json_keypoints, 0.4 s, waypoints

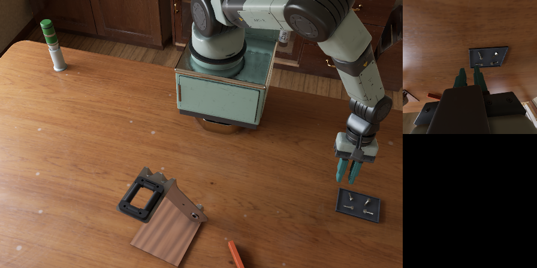R 218 382 83, 28 1 -96, -7 100 -1, 20. Camera 923 170 1002, -62 -16 -77, -26 96 1
{"arm": {"points": [183.9, 380.3, 198.2, 219.0, 361.6, 83.2, 216.2, 401.9, 82.9]}}

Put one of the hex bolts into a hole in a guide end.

{"arm": {"points": [173.9, 400.8, 168.4, 208.0, 391.3, 52.0, 194.2, 429.3, 51.8]}}
